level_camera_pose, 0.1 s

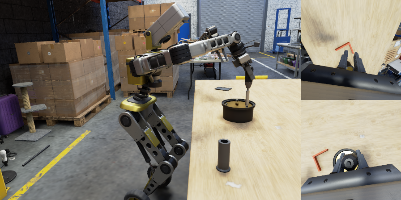R 484 229 1092, 47 88 -5, -12 0 -99, 34. L 480 193 1501, 38 90 -19, 81 -43 -40, 19. Base. Camera 467, -2 28 96, 100 6 0
R621557523547588495488500401034 L620548625538590481581457460019 B500500500

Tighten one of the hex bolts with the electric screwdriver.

R621557523547588495488500401024
